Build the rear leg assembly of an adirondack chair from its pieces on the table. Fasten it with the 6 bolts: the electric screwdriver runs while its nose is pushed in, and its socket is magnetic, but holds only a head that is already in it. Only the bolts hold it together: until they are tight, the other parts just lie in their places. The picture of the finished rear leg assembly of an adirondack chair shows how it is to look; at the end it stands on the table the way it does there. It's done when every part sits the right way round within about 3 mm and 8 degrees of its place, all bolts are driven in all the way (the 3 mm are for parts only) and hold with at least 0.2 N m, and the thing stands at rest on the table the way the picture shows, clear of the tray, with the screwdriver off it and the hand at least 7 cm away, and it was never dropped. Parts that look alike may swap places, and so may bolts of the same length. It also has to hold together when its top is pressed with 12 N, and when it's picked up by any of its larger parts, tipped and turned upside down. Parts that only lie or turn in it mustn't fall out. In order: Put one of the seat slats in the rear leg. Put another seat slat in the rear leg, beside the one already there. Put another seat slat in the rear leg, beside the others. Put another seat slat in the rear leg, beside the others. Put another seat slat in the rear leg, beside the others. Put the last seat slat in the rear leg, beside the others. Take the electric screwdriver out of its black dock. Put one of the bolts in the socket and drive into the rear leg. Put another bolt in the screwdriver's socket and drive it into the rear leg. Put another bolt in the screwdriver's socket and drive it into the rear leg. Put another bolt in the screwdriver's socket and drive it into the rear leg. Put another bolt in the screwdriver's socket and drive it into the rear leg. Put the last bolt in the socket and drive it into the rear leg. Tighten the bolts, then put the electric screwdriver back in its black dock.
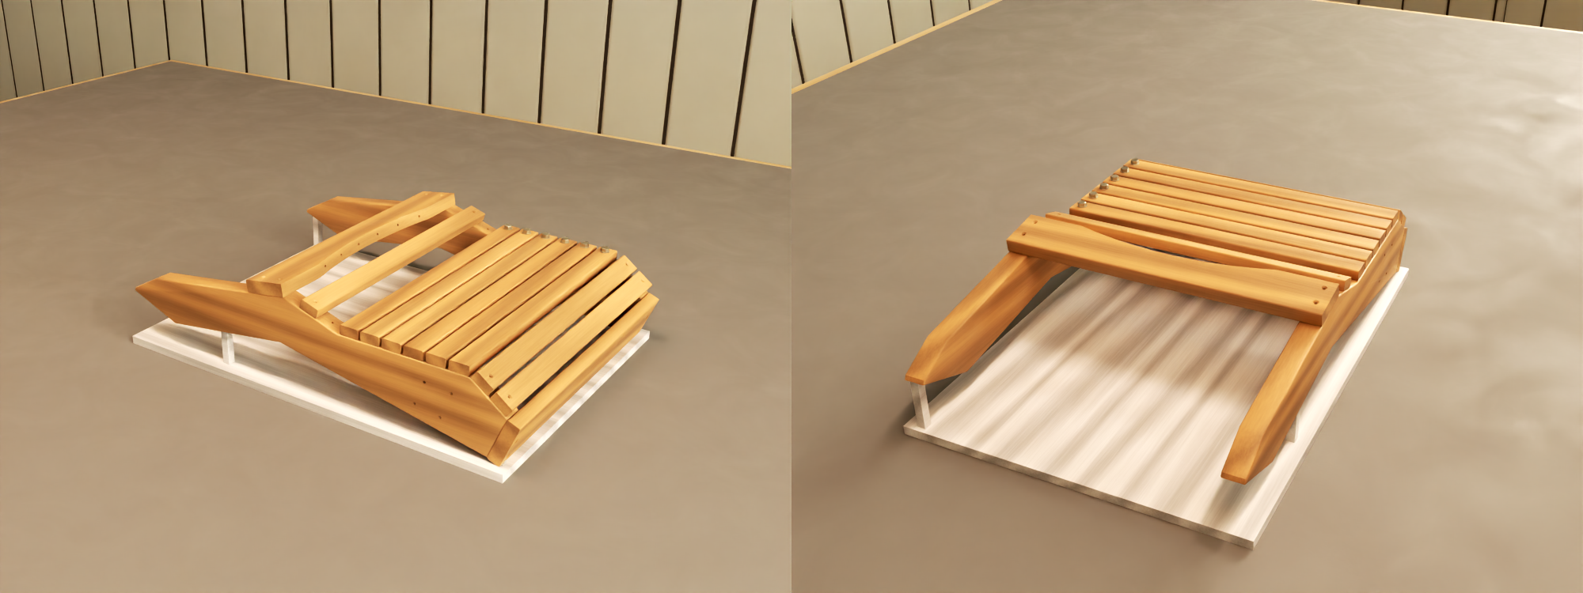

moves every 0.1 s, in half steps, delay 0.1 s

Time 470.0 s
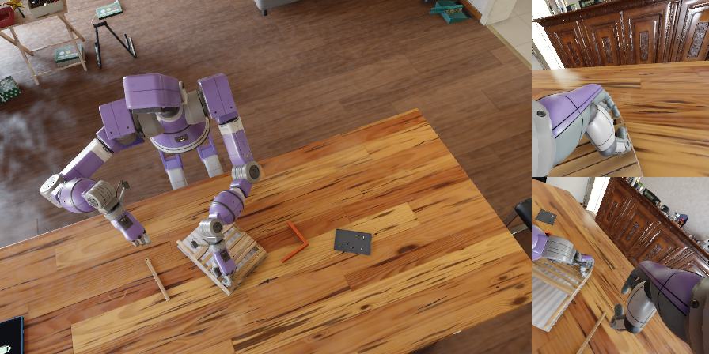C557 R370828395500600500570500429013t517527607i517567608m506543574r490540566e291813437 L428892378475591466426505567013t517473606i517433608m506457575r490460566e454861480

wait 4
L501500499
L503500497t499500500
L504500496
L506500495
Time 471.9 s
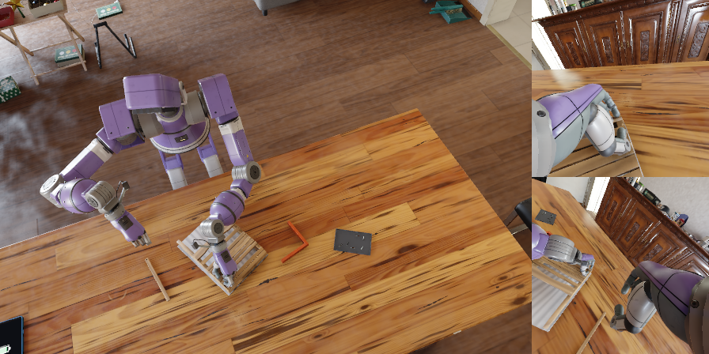C557 R370828395500600500570500429013t517527607i517567608m506543574r490540566e291813437 L429892377475591466426505567013t517473606i517433608m506457575r490460566e454861479

L501480504
L514478509
L530478513
L557476522503500503500
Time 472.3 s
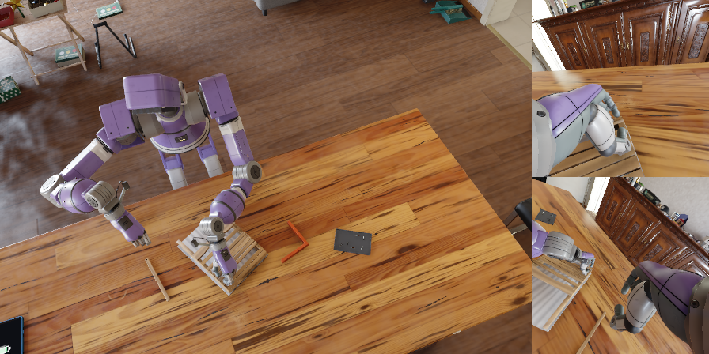C557 R370828395500600500570500429013t517527607i517567608m506543574r490540566e291813437 L430889378475591466426505567013t518473606i517433608m506457575r490460566e455860480

L578472530504500504500t499500500
L590470535e569490535
L583472533503500503500
L571474525503500503500
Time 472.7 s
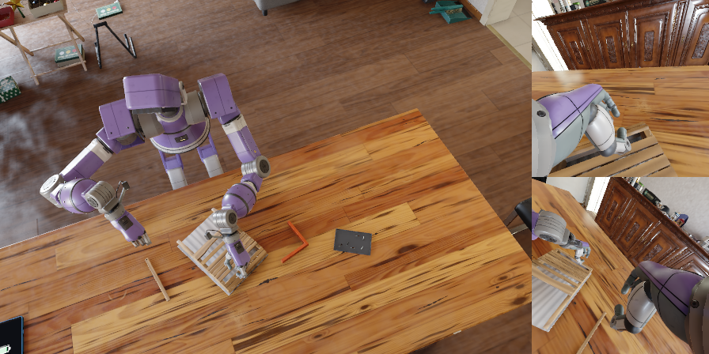C557 R370827395500600500570500429013t517527607i517567608m506543574r490540566e291813437 L446883385473591467426503567013t517473606i517433608m506457575r490460566e469859487

L549482518
L525490510
L508498503
hold
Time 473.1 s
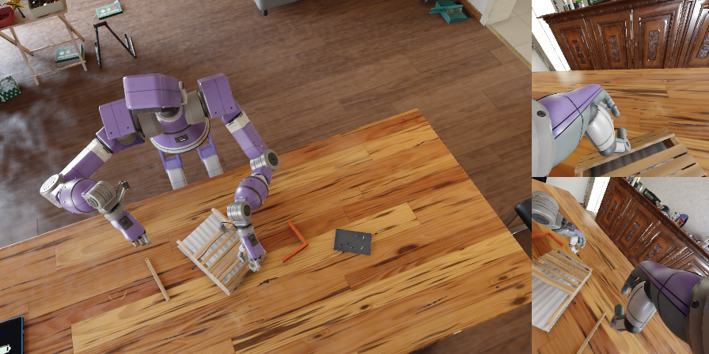C557 R370828395500600500570500429013t517527607i517567608m506543574r490540566e291813437 L455879388472590468426501567013t517473606i517433608m506457575r490460566e473858490

hold
hold
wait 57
L501500501501504499500
L504500502502512496500
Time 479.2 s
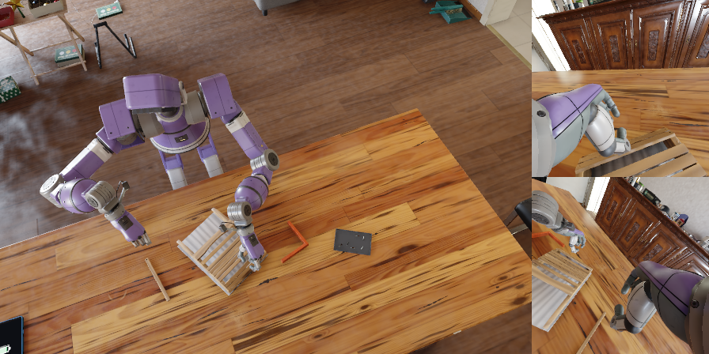C557 R370828395500600500570500429013t517527607i517567608m506543574r490540566e291813437 L455879388472591469427501568013t517473606i517433608m506457575r490460566e473858490

L510500505502520493500
L514502506502528490500
L517500507503534489500
L517500507502536487500
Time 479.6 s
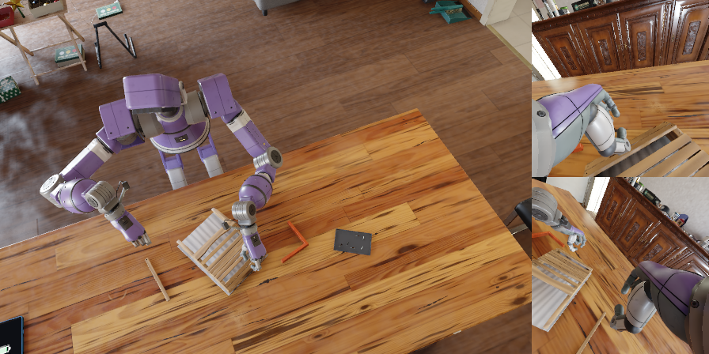C557 R370828395500600500570500429013t517527607i517567608m506543574r490540566e291813437 L457880389473593474438504578013t517473606i517433608m506457575r490460566e476856491

L517498507502536487500
L516500509502534487500
L518500508502534487500
L516500509503534489500
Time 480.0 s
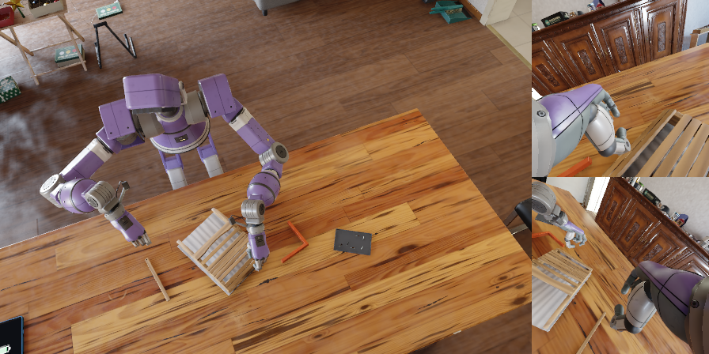C557 R370828395500600500570500429013t517527607i517567608m506543574r490540566e291813437 L460880391476595482460507591013t517473606i517433608m506457575r490460566e482852493

L517498507503536489500e530472503
L518500508502536487500
L515500508502534487500
L515498508503534489500
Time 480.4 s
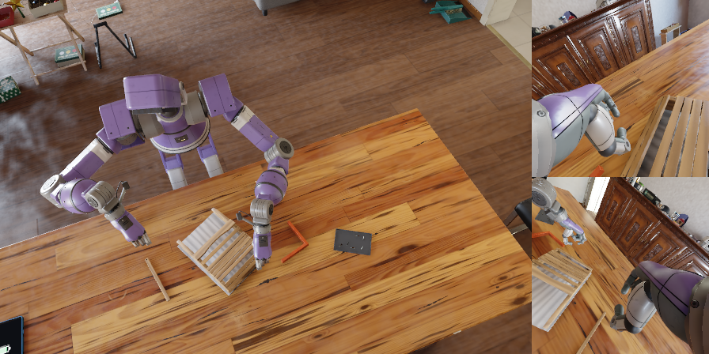C557 R370828395500600500570500429013t517527607i517567608m506543574r490540566e291814437 L464880393481598489485508599013t517473606i517433608m506457575r490460566e488847494

L515500508503534489500
L515500508502534487500
L515500511502536487500
L515500511504536486500
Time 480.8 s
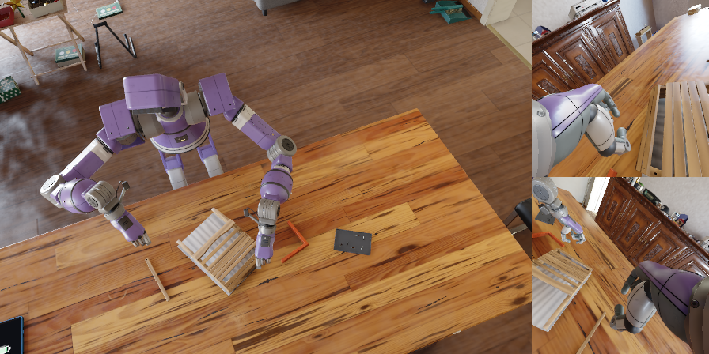C557 R370827395500600500570500429013t517527607i517567608m506543574r490540566e291814437 L467880395488599495509506599013t517473606i517433608m506457575r490460566e490844494

L516500509504534486500
L515502508503534489500
L514500506502530490500
L508500506502526490500
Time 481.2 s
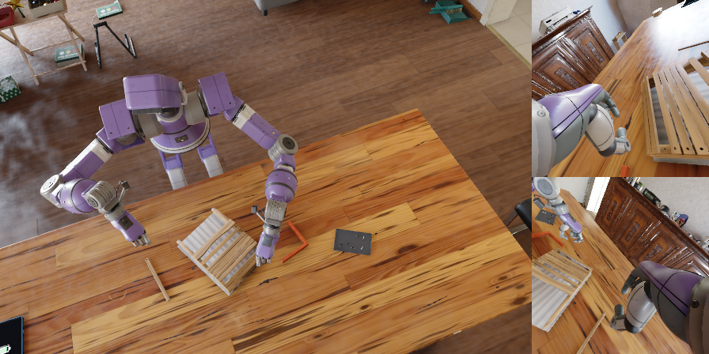C557 R370828395500600500570500429013t517527607i517567608m506543574r490540566e291814437 L471880397497600500536501593013t517473606i517433608m506457575r490460566e492840492

L507500505502518493500
hold
hold
hold
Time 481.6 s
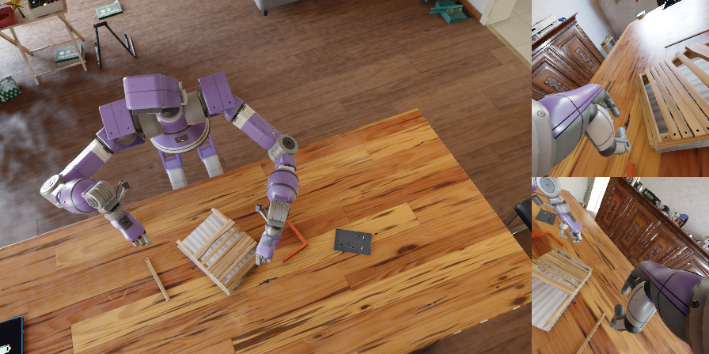C557 R370828395500600500570500429013t517527607i517567608m506543574r490540566e291814437 L472880398500600500543500590013t517473606i517433608m506457575r490460566e492839491

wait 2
B500500497
B500499487
B501497472
B501495456
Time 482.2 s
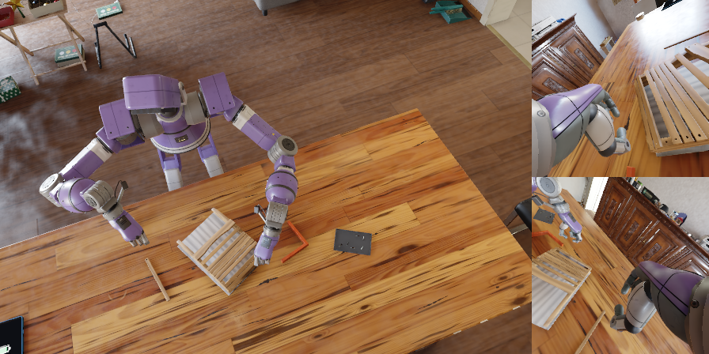C557 R365827396500600500568500427013t517527607i517567608m506543574r490540566e287814440 L467880395500600500547500589013t517473606i517433608m506457575r490460566e490839487

B501494443
B501493434
B502492428
B502492424
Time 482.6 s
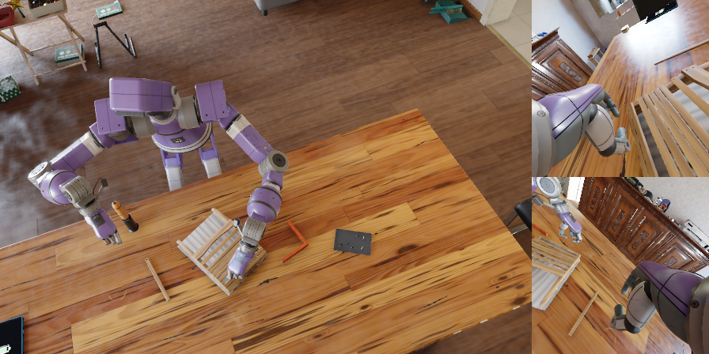C557 R343827399500600500556500417013t517527607i517567608m506543574r490540566e275814452 L444880382500600500559500580013t517473606i517433608m506457575r490460566e482839473

B502492423
B501492428
L501498501 B501493433
B501494443
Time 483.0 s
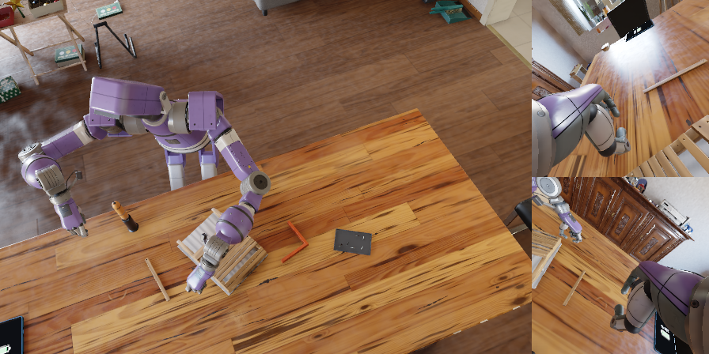C557 R313828408500600500537500407013t517527607i517567608m506543574r490540566e258814475 L408880370500600500575499566013t517473606i517433608m506457575r490460566e465839451

B501495456
B501497470
B501499485
hold
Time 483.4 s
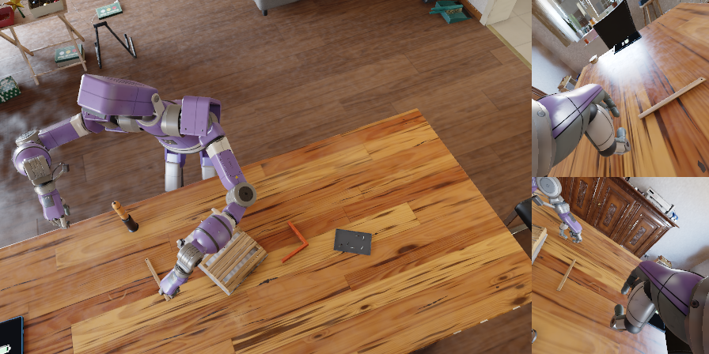C557 R298828416500600500526500403013t517527607i517567608m506543574r490540566e251814491 L388880367501600500582499557013t517473606i517433608m506457575r490460566e452839439

hold
hold
hold
hold
hold
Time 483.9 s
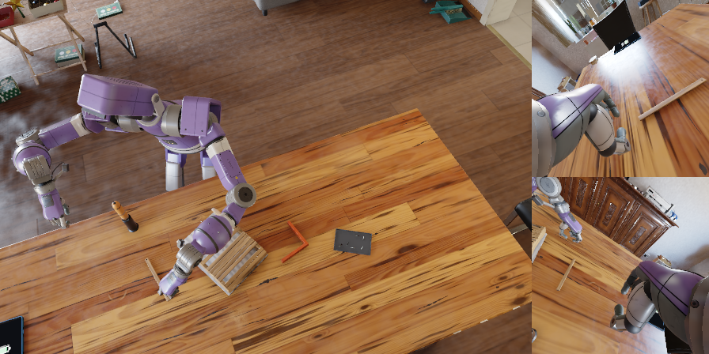C557 R298828416500600500526500403013t517527607i517567608m506543574r490540566e250814491 L388880367500600500582500557013t517473606i517433608m506457575r490460566e452839438

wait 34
L497504503501500501500
L485512508505500503500
L471524518511500506500
L454538530516500512500
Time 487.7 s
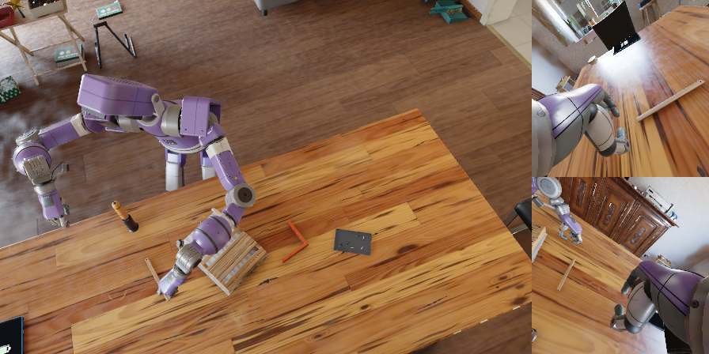C557 R298827416500600500526500403013t517527607i517567608m506543574r490540566e250814491 L385882369498600504582499557013t517473606i517433608m506457575r490460566e450840438

L444548536522500515500
L438552539523500517500
L435552539523500517500
L438554539523500517500
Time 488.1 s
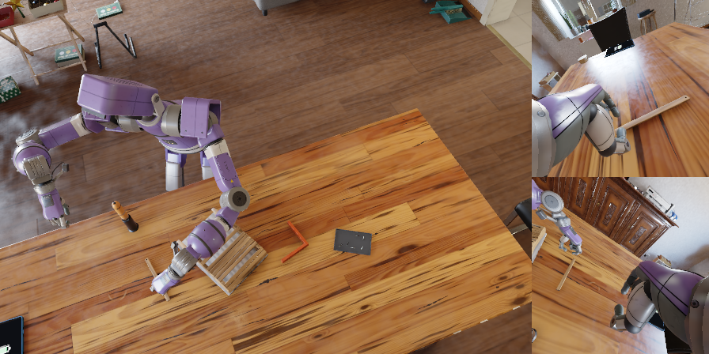C557 R298828416500600500526500403013t517527607i517567608m506543574r490540566e250814491 L374891376488598517582500557013t517473606i517433608m506457575r490460566e445845439

L441552536522500515500
L446552535520500514500
L457546527515500511500
L476538516509500508500
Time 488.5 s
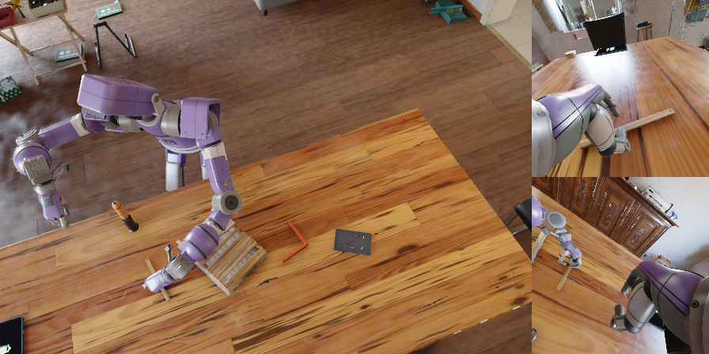C557 R298827416500600500526500403013t517527607i517567608m506543574r490540566e250814491 L362901384478592532583500556013t517473606i517433608m506457575r490460566e437851440

L491526505
L497522500
L499522501
hold
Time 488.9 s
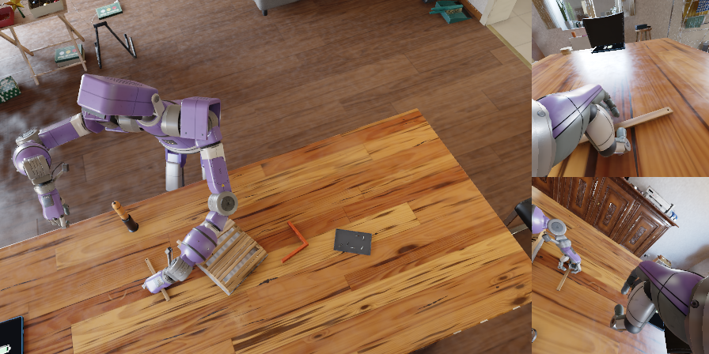C557 R298827416500600500526500403013t517527607i517567608m506543574r490540566e250814491 L360907386476591535583500556013t517473606i517433608m506457575r490460566e433854441

L501504499
hold
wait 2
L500504500
L500508500
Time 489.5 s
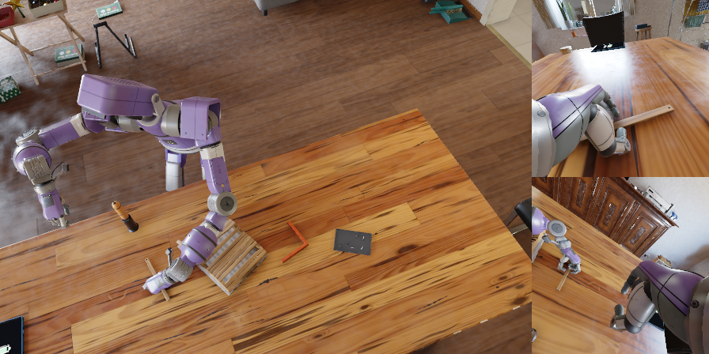C557 R298828416500600500526500403013t517527607i517567608m506543574r490540566e250814491 L360908385476591535583500556013t517473606i517433608m506457575r490460566e432854442

L500512500
L500500500
hold
hold
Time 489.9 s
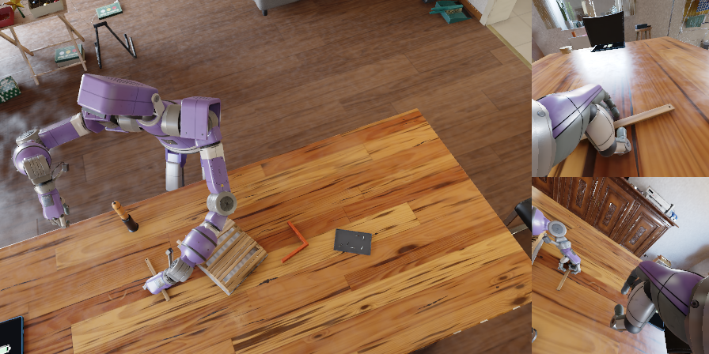C557 R298828416500600500526500403013t517527607i517567608m506543574r490540566e250814491 L360909385476591534583500556013t517473606i517433608m506457575r490460566e432854442

hold
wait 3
Lt501495500i501505500
hold
Li501505500
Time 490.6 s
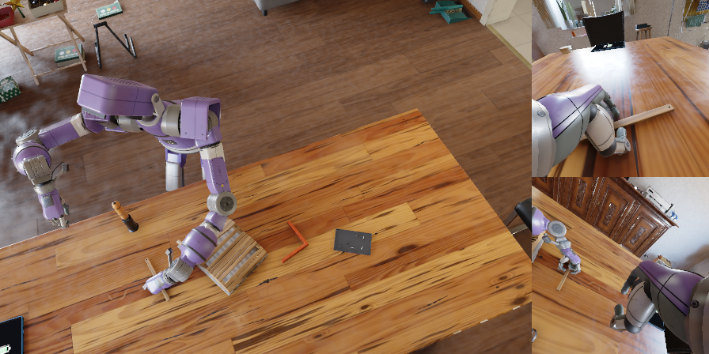C557 R298827416500600500526500403013t517527607i517567608m506543574r490540566e250814491 L360909385476591535583500556012t517472606i517434608m506457575r490460566e432854442

Lt500498500i500505500
Li500505500
Lt499499500
Lt499497500i500502500
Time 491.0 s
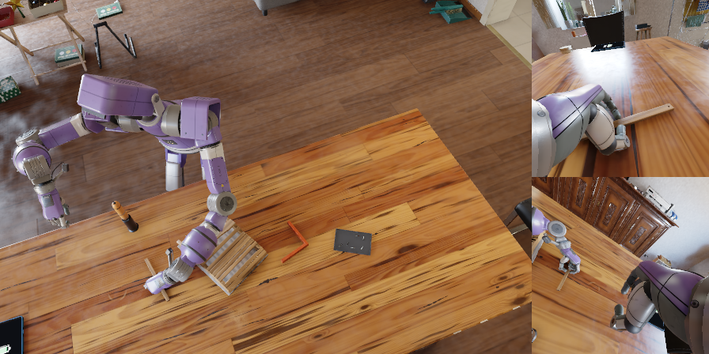C557 R298827416500600500526500403013t517527607i517567608m506543574r490540566e250814491 L360909385476591535583500556004t518468606i518441608m506457575r490460566e432854442

Lt500500499i500502499
L500502500t501497498i501504497m500500498r500500499
Lt501495497i502507496m500500497r500500497
L500502500t501493497i502507496m500500497
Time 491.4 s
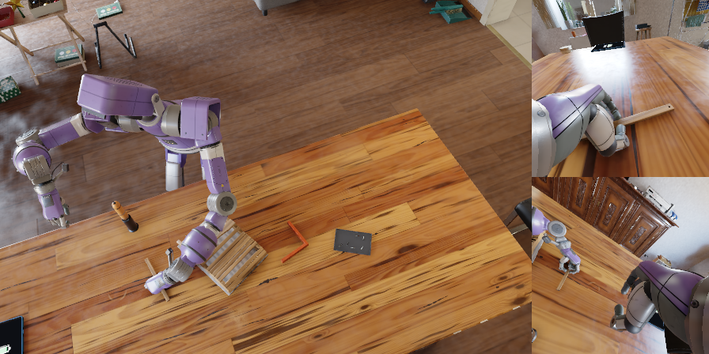C557 R298828416500600500526500403013t517527607i517567608m506543574r490540566e250814491 L360909385476591534583500556003t518467606i519442608m506457573r490460565e432854442

L500502500t500493497i501508496m500500497r500500497
Lm500500497r500500497
L499504501m500500497
L500504500m500500497r500500497
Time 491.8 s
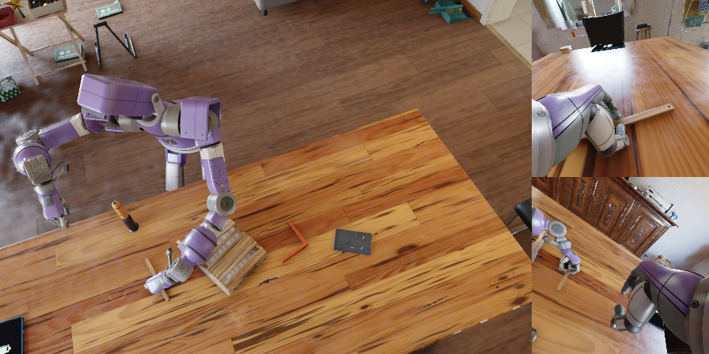C557 R298827416500600500526500403013t517527607i517567608m506543574r490540566e250814491 L360909385476591534583500556002t518467606i518442608m506457569r490460561e431854442

Lm500500497r500499497
Lm500500497
Lm500500497r500499498
Lm500500497r500499498
Lm500499498
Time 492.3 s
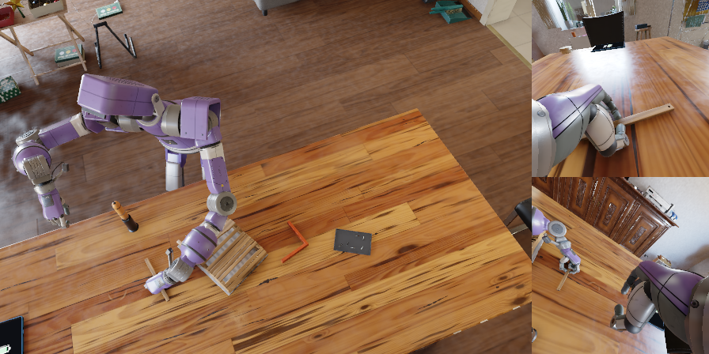C557 R298827416500600500526500403013t517527607i517567608m506543574r490540566e250814491 L360909385476591534583500556002t518467606i518442608m507457566r490459558e431854442

Lr500499499
Lm500499499r500499499e473524518
Lm500499499
hold
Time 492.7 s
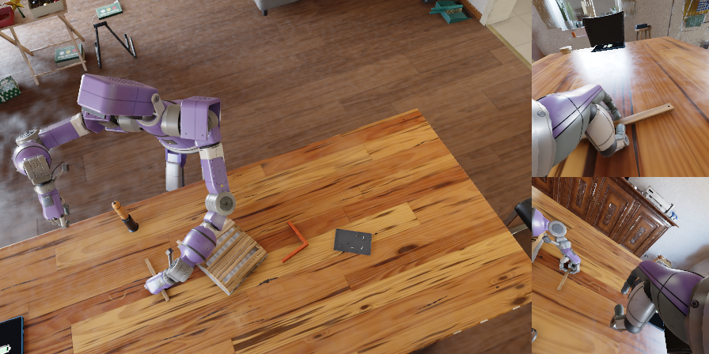C557 R298827416500600500526500403013t517527607i517567608m506543574r490540566e250813491 L360909385476591534582501557003t518467606i518442608m507456563r490457556e428857444

hold
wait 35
L500502503
L499494501
L499484501
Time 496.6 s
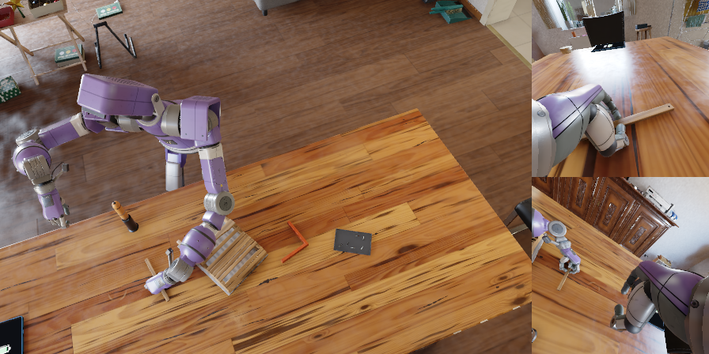C557 R298828416500600500526500403013t517527607i517567608m506543574r490540566e250813491 L360909385476591534583500556003t518467606i518442608m507455563r490457556e428857444

L501470504500504500500
L503460513500508500500
L505450533500514500500
L509446559503518500500
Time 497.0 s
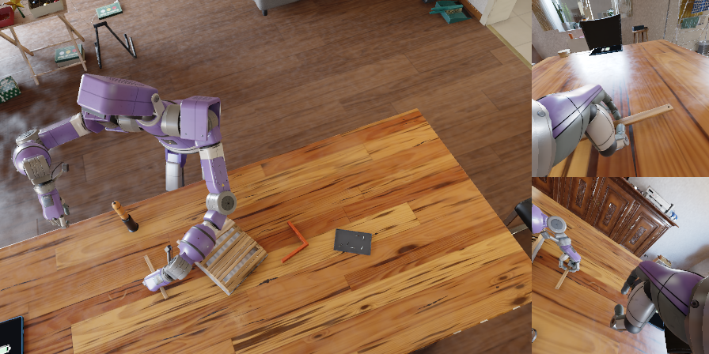C557 R298827416500600500526500403013t517527607i517567608m506543574r490540566e250813491 L360902387478591535585500553003t518467606i518442608m507455563r490457556e431857444

L512444580503522500500
L513442587500524500500
L516444590500526500500
L517444592503526500500
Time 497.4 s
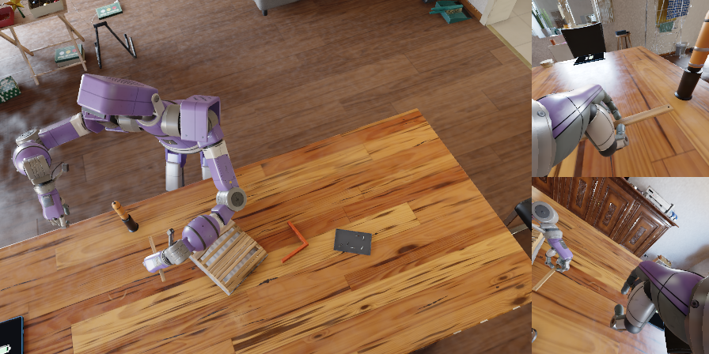C557 R298827416500600500526500403013t517527607i517567608m506543574r490540566e250813491 L363891403484591538592500540003t518467606i518442608m507455563r490457556e440858448

L516444593503526500500
L513444593503526500500
L513444593503526500500
L515444592503524500500
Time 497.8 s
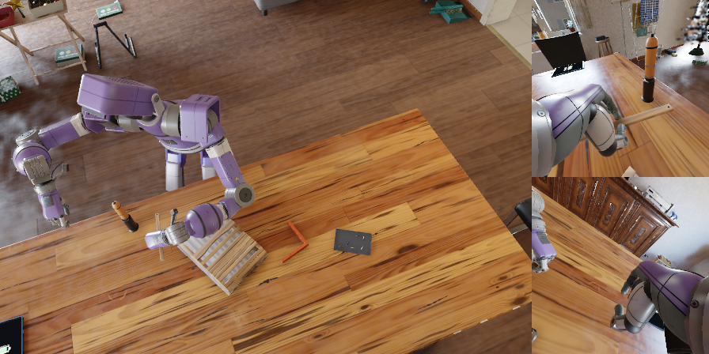C557 R298828416500600500526500403013t517527607i517567608m506543574r490540566e250813491 L367878425492591541598500520003t518467606i518442608m507455563r490457556e450857452

L513454577503520500500
L512464562503516500500
L507480534503510500500
hold
